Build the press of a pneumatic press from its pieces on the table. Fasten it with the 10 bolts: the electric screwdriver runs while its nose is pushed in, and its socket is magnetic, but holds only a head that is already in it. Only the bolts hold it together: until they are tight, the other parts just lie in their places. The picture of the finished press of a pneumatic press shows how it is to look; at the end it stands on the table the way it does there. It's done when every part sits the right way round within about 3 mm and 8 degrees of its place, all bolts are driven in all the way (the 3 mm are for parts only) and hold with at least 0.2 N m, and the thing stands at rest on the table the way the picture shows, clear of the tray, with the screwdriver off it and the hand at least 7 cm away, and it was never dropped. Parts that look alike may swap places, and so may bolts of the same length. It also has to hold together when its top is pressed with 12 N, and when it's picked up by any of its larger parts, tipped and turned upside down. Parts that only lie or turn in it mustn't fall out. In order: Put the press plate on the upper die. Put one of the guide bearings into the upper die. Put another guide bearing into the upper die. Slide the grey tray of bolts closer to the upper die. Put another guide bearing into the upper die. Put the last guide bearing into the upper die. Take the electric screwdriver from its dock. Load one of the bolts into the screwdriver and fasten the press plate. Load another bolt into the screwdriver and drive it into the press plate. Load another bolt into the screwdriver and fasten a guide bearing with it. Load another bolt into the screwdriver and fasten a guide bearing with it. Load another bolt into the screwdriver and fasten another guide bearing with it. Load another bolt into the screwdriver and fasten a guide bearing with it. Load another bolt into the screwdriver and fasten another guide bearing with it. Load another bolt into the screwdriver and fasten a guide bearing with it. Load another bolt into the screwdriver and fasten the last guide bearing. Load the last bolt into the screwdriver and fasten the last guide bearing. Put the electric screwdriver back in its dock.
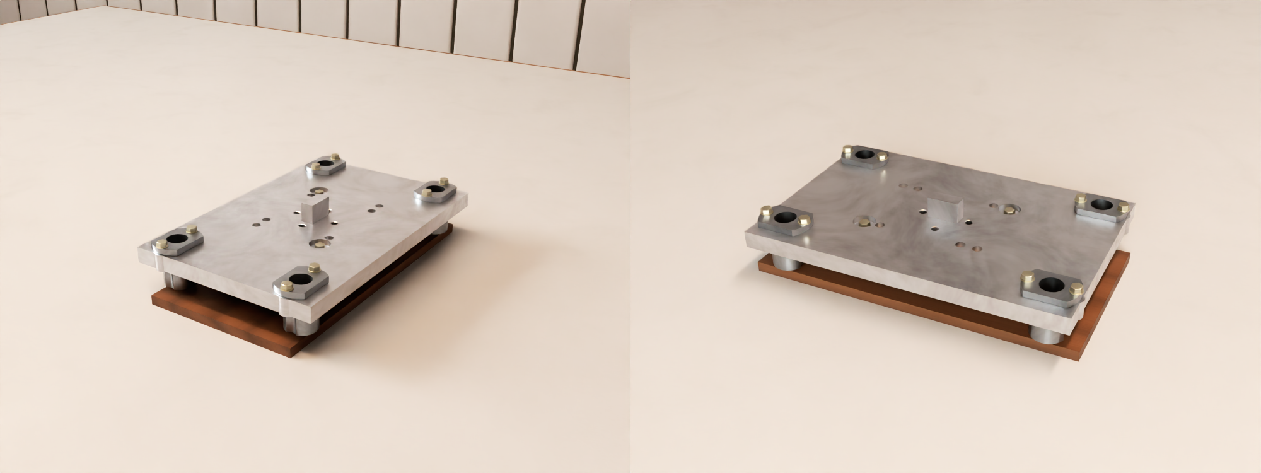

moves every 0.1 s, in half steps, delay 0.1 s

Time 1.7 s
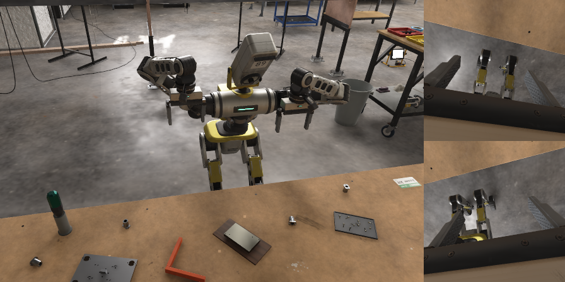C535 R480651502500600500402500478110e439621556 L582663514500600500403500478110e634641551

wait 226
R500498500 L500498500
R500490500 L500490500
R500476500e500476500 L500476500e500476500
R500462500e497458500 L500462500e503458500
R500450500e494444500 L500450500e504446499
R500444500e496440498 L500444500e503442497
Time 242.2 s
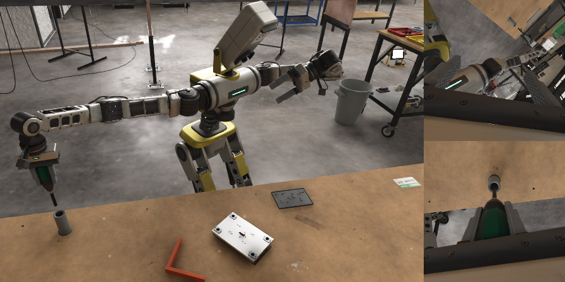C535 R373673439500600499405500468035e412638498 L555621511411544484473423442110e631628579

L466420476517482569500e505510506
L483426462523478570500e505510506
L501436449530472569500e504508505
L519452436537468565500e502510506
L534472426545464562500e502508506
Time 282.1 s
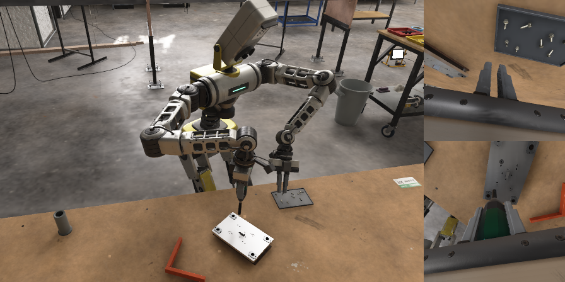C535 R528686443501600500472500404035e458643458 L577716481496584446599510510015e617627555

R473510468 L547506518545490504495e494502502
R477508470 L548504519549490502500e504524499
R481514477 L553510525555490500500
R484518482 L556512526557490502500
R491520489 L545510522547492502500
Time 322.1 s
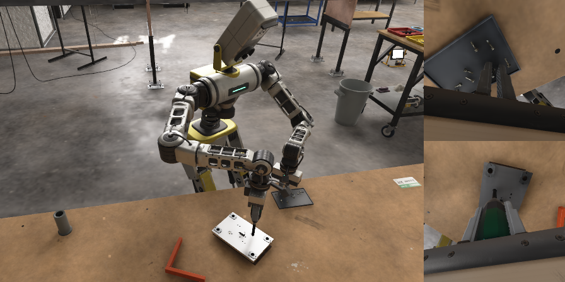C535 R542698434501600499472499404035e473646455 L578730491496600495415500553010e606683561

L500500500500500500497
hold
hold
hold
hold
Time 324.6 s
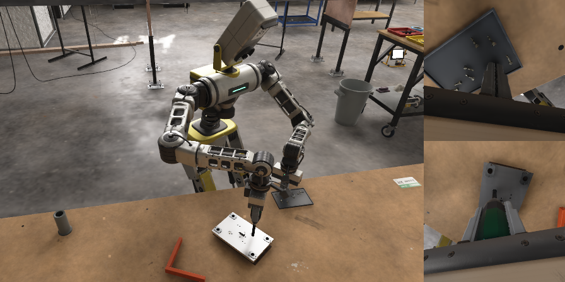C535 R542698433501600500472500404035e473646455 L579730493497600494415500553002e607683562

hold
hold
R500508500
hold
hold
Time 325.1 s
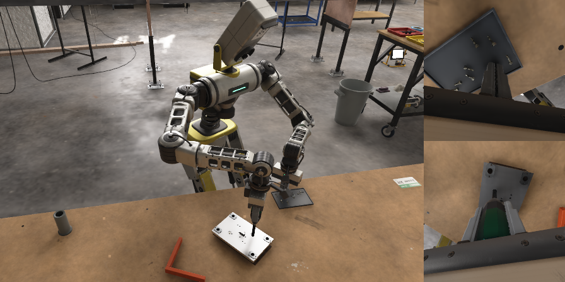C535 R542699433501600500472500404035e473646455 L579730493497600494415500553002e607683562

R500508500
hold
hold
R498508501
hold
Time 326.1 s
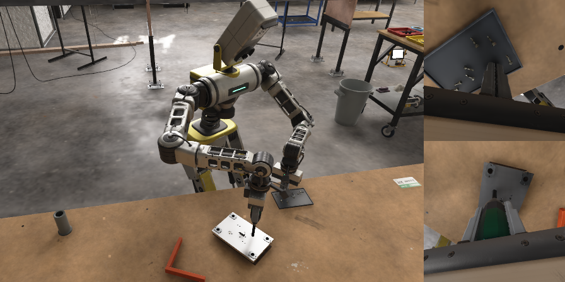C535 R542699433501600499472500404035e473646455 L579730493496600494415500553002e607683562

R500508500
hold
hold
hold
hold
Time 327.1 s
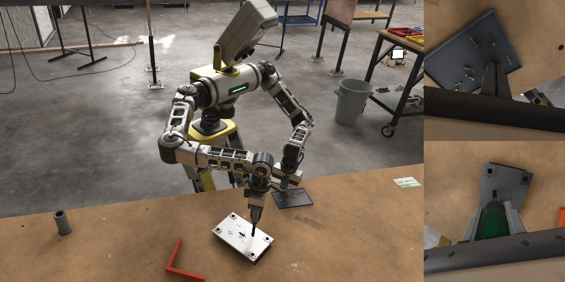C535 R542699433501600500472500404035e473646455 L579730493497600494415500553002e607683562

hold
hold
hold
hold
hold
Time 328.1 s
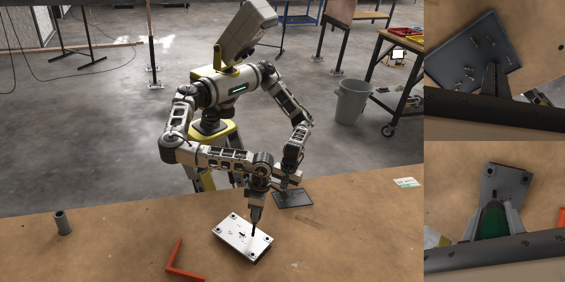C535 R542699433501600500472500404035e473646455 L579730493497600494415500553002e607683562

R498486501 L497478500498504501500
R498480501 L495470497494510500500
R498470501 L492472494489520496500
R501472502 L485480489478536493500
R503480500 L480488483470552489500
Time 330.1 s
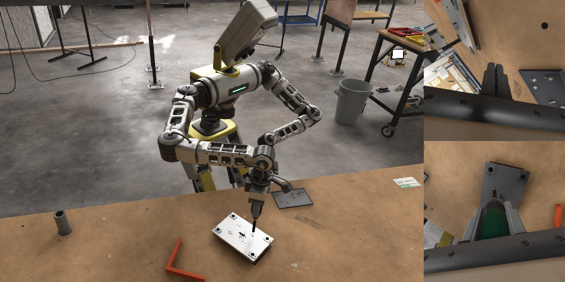C535 R542693434501600500472500404035e473644455 L558714478496550414573561532002e616680570

L476484487465524443500
L477486488466520445500e486502480
L478486490467516446500
L482486492472512455500
L485488495480510467500
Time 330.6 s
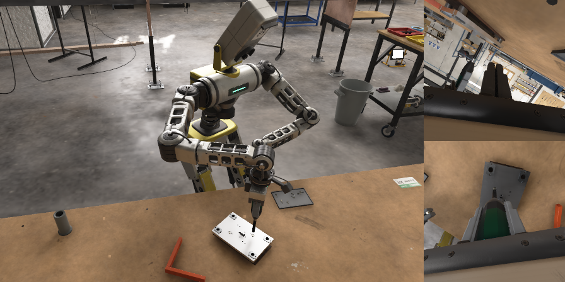C535 R542693433501600500472500404035e473644455 L551711475496523403598521501002e612681566

L490492495485506476500
L492496497489504481500
L493498498491504487500
L496498498495502491500
L497498500498502494500
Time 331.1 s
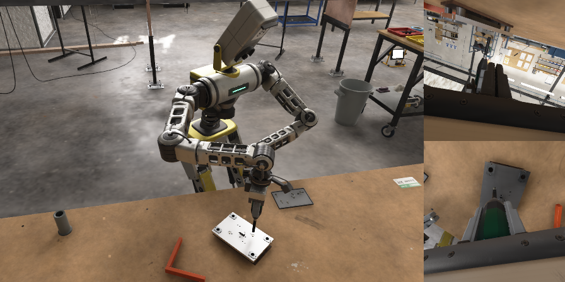C535 R542693433501600500472500404035e473644455 L549709474494512401600501494002e611681564

L500498500499500498500
L500500500
hold
L500500500
hold
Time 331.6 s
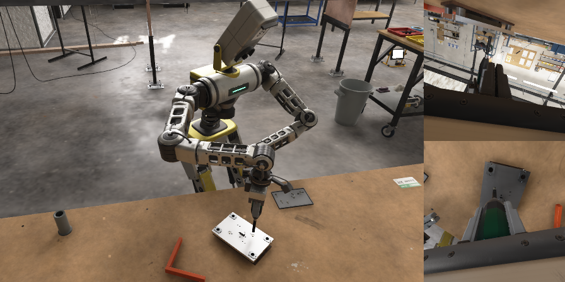C535 R542693433501600500472500404035e473644455 L549709474494511401600500494002e611681564

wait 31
R501492510
R504484526
R509472548
R512462566
R512456579e503480500
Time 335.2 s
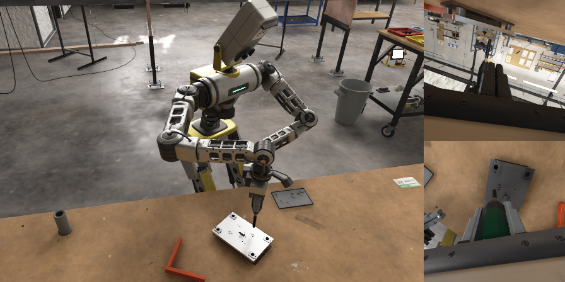C535 R543689441501600500472500404035e473643455 L549709474494511401600500494002e611681564

R513454583 Le500496497
R514454588e517480499
R514456588 Le503506497
R515454582e526474499
R510466573
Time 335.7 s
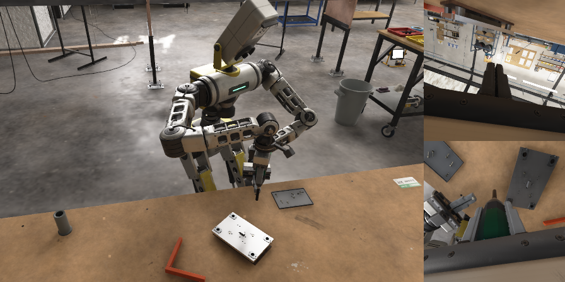C535 R547678464501600500472500404035e478638455 L548709474494511401600500494002e610681564

R509478553
R506496534
R504508517
R502514509
R500514503
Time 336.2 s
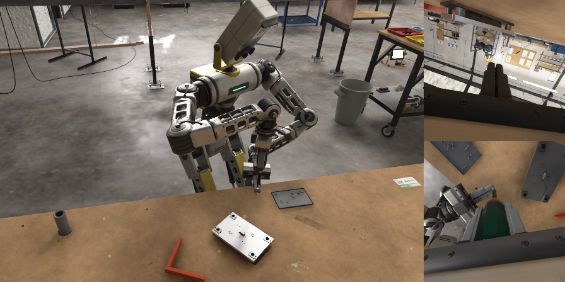C535 R549675474501600500472500404035e481637455 L549709474494511401600500494002e610680564

R500512503
R500508500
R500502500
hold
hold
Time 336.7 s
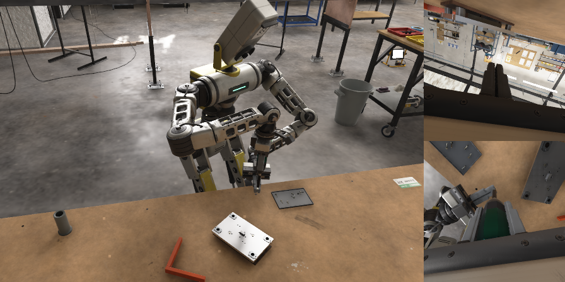C535 R549678474501600500472500404035e481639455 L549709474494511401600500494002e610680564

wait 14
R500502500
R499504498
R497504500
R498504501
R501506502
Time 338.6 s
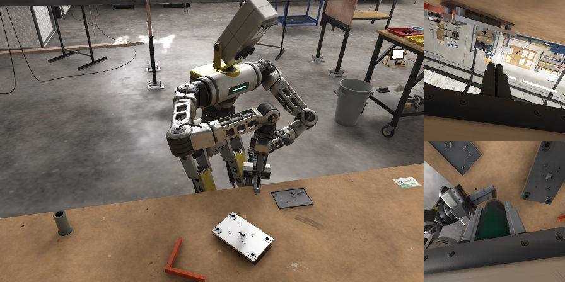C535 R549679474501600500472500404035e480639455 L549709474494511401600500494002e610680564

R502506499
R500508500
R500510500 L500498500
R498512501
R500510500
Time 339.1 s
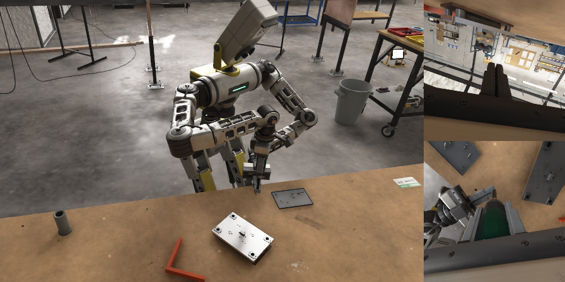C535 R549681474501600500472500404035e480640455 L549710474494512401600500494002e610680564

R498508501
hold
hold
hold
R498500501
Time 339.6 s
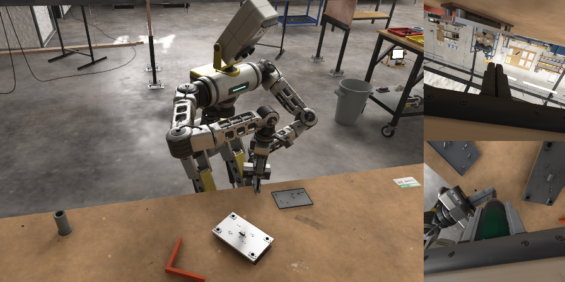C535 R549681474501600500472500404035e480640455 L549709474494512401600500494001e610680564

R498496501
R498496501
hold
R500500500
hold
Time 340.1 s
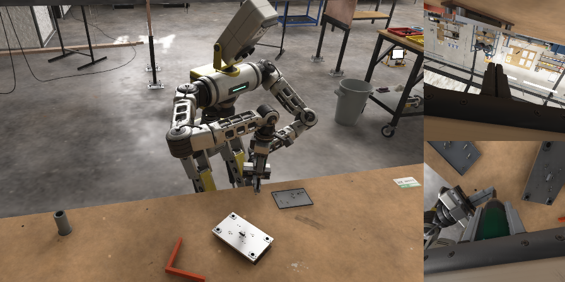C535 R549681474501600500472500404035e480640455 L549709474494511401600500494001e610680564

hold
R498500501500500500500
hold
hold
hold
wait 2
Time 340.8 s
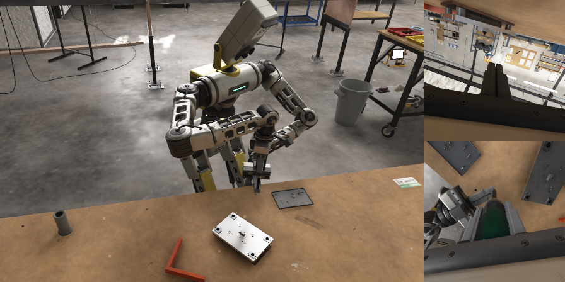C535 R549681474501600500472500404035e480640455 L549709474494511401600500494001e610680564

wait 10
L500500500500500500514
L500500500500500500513
hold
hold
R502496499
R501486492
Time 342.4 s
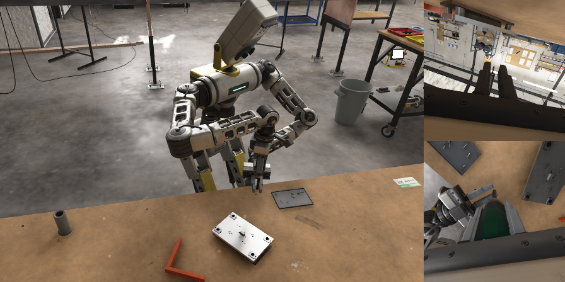C535 R549681474501600500472500404035e480640455 L549709474494511401600500494014e610680564

R500474482
R499472477
R500476482
R500480487
R499486490
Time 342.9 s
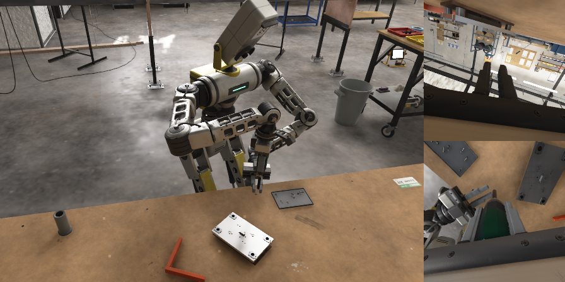C535 R549676470501600500472500404035e480638455 L549709474494511401600500494014e610680564

R499492493
hold
hold
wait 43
R497500500 L500500500501500502500
R482506492 L504502499506496513500
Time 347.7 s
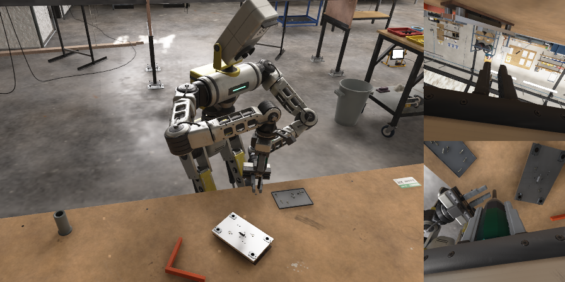C535 R548675469501600500472500404035e479637455 L549709474494512401600501494014e610680564

R463516482 L510504499513492528500
R441528471 L514506501519490544500
R428536465 L517506501524486556500
R422540461 L517508501528482563500
R428538465 L517508501529480565503
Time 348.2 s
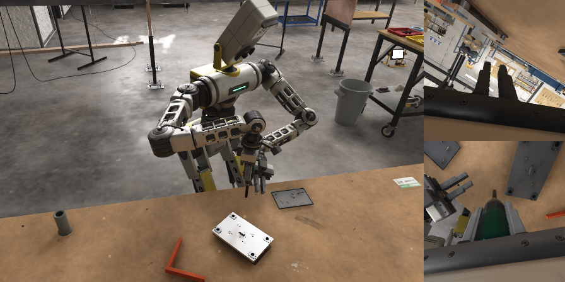C535 R535682462501600500472500404035e466641456 L552710474497526403593536507014e612681567

R444532472 L520508502529476562500
R463526482 L520508502529472559495
R478522490 L520508504528470558500
R489518496 L520508504528466558500
R496516498 L521510503527464556500e496510498
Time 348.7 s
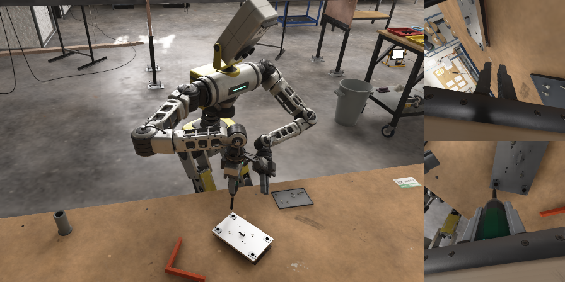C535 R523690456501600500472500404035e451644460 L558713474498552415549575545012e612684570

R499512498e497498500 L520510502527462553500
L520508502527458553500
R500498500 L517506504527454550503
L518506506527452548500
R500498500 L520506504528452545497
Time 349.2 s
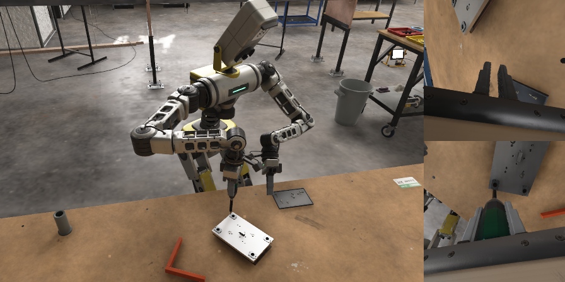C535 R523692456501600500472500404035e451643460 L563715475500572430488569571015e608688568

L520506504526450543500
L518506506525446539500
L518506506526444536500
L521506506527442535500
L521504506526440530500
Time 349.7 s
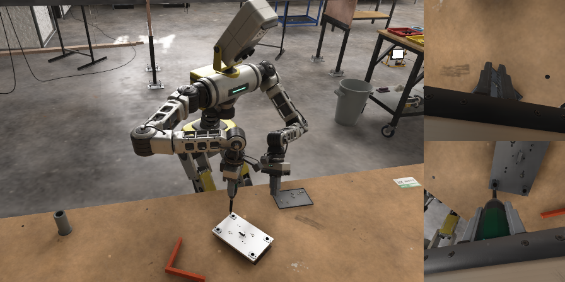C535 R523692456501600500472500404035e451643460 L568716477501587450432537563011e601691564

L518504506526438528500
L518504506525436526500
L521504506524436522500
L521504506524436519500
L520502504524436516500
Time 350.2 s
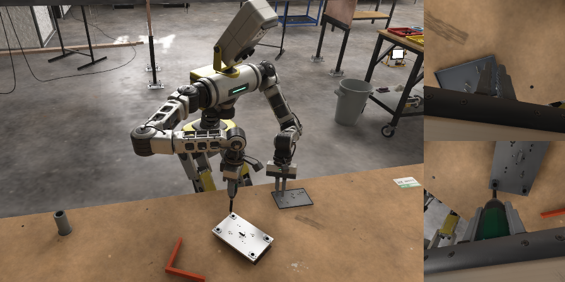C535 R523692456501600500472500404035e451643460 L573717478502596473402507518011e593691557

L518502506523436512500
L515504505521442509500
L513504502516454507500
L510506502512468505500e500482487
L504512502507482502500
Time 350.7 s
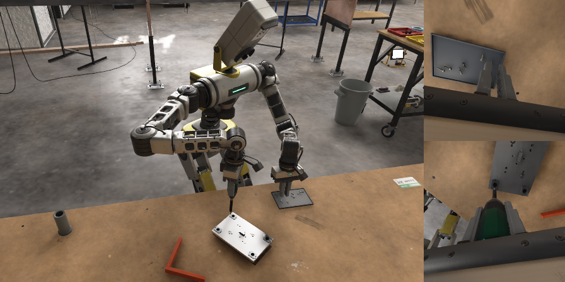C535 R523692456501600500472500404035e451643460 L577719479502600492404500471011e588687551

L503516500503490500500e508494501
L500516500
L503510500
L500506503
hold
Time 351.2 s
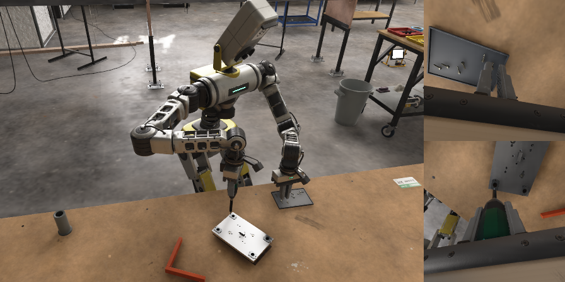C535 R523692456501600500472500404035e451643460 L577722479502600493406500467011e589687551

L500500500
hold
hold
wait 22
L500502500
R501500502 L500516500
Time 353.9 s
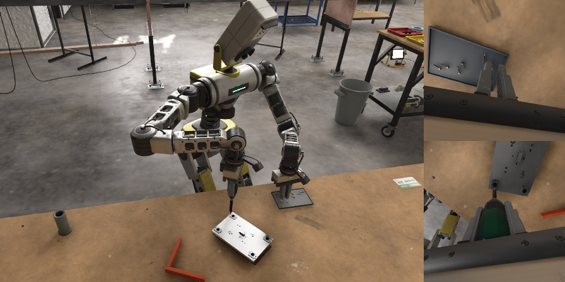C535 R523692456501600500472500404035e451643460 L577722479502600493406500467011e589687551

L500528500501498502500
R500502503 L501530502
R498502501 L500526500
R500502500 L500522500
R502502499 L500516500
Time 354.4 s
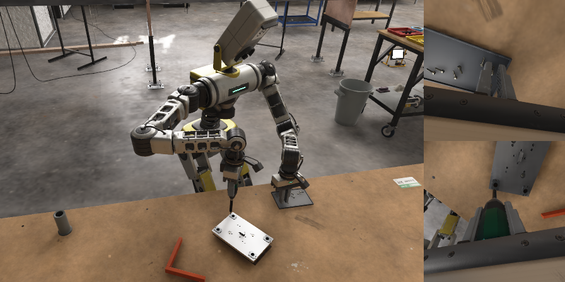C535 R523693456501600500472500404035e451643460 L577728479502600494406499466011e588689552

hold
R500500500 L500502500500500500496
hold
R501498502
hold
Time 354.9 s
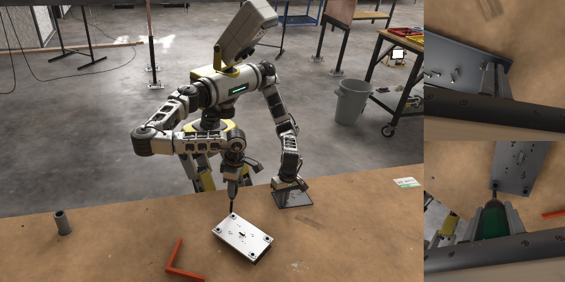C535 R523694456501600500472500404035e451644460 L577730479502600494406499466003e588689552

R500498503
R497498503 L500498503
L498500507
R497498500 L498500510
R499498498 L498502507
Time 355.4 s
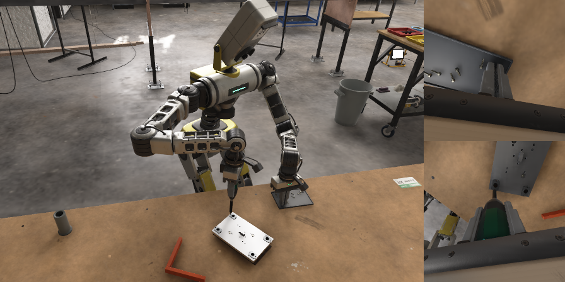C535 R523694457501600499472500404035e451644460 L577730480502600494406499466003e588689553

R500500500 L498502504
R500502500 L498504501
hold
hold
R500498500 L500504500500500500495
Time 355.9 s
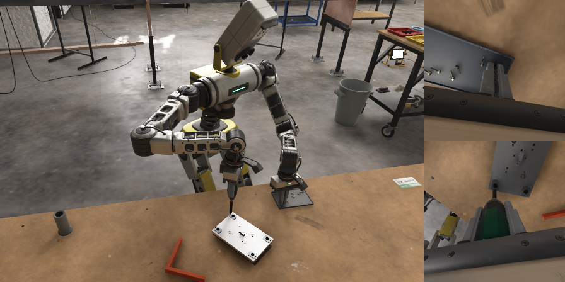C535 R523694456501600500472500404035e451644460 L577730481502600494406499466003e588690554

hold
hold
L498504501
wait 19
L498500501
R500502500 L498488501
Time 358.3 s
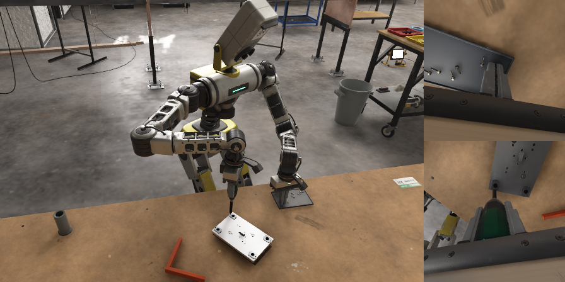C535 R523694456501600500472500404035e451644460 L577730481502600494406500466002e588690554

R500504500 L498476501497504500500
R500504500 L497470500493514498500
R501504502 L495474497490526495500
R501504502 L489482493485542492500
R498506501 L484490493479556491500
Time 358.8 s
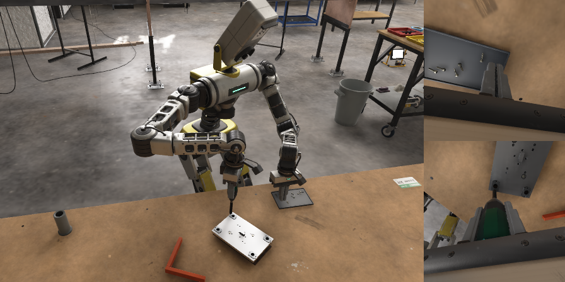C535 R523695456501600500472500404035e451644460 L576724480503599488402500480002e591690555

L482494494477564488500
R500506500 L482494494476566487500
L481492493476564484500
L482492492475562480500
L482490492476562475500
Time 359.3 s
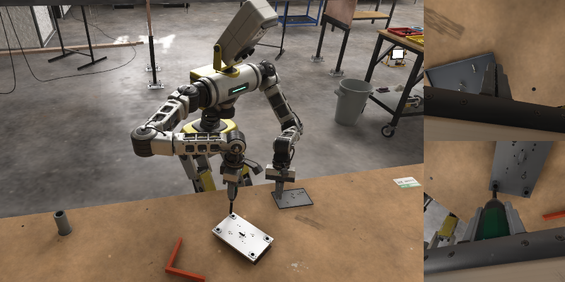C535 R523696456501600500472500404035e451644460 L571722479502594465408515536002e598691562

L482490494477562473500
R500506500 L482490494475560471500
L482492494473558468500
L482490492473556465500
L482490492475554461500
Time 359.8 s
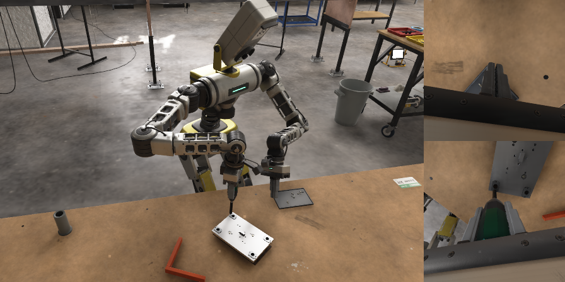C535 R523696456501600500472500404035e451644460 L566720477500582443448549570002e605689568

L482490494476550460500e528480508
L482490494475548458500
R500506500 L482490494472548455500
L480490496473546452500
L482488497474542451500
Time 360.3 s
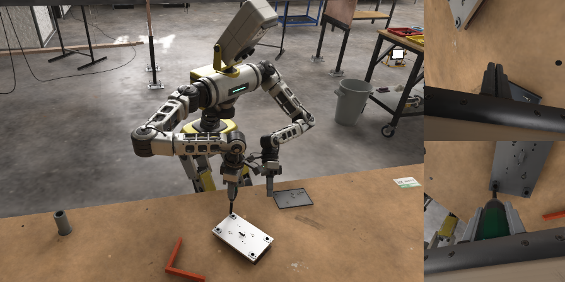C535 R523696456501600500472500404035e451644460 L561717476499566425507575566002e611685569

L482488494474540448500
R500506500 L482490494473538447500
L482488494472534445500
L482488497473532444500
R498506501 L482488497473528441500
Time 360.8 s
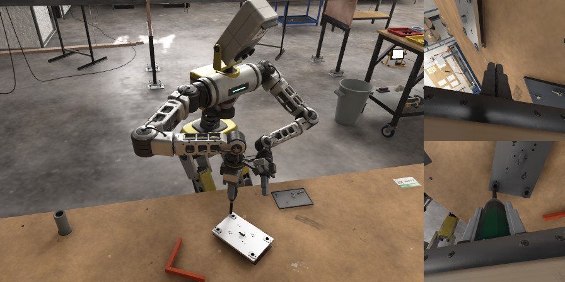C535 R523696456501600500472500404035e451644460 L556714475498545411563570534002e613682568

L482488497472526440500
L482488497472522440500
R500506500 L482488497475520443500
L485488497476516447500e493488480
L487492498479512457500
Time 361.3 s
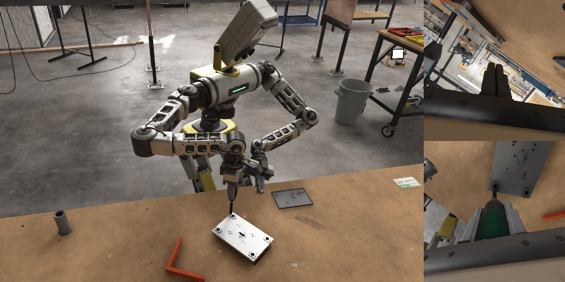C535 R523696456501600499472500404035e451644460 L551710474496524403596529503002e612680564

R500508500 L489494499484508466500
L492496499489506475500
L494496500493504482500
L497498500494504487500
L497498500495502491500
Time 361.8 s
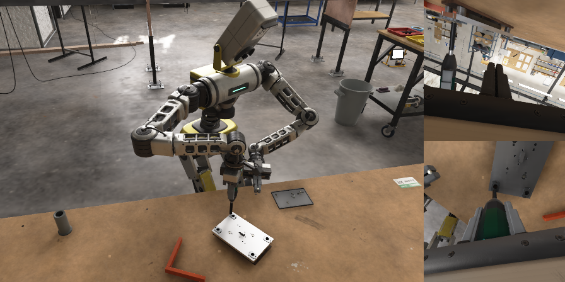C535 R523696456501600500472500404035e451644460 L549709474495513401600503495002e611679562

R500508500
hold
L502502499500500500500
hold
hold
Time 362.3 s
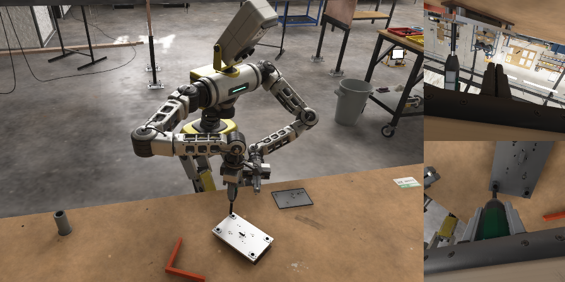C535 R523697456501600500472500404035e451644460 L549709474494511401600500494002e611679562

L500500500
hold
R500508500
hold
hold
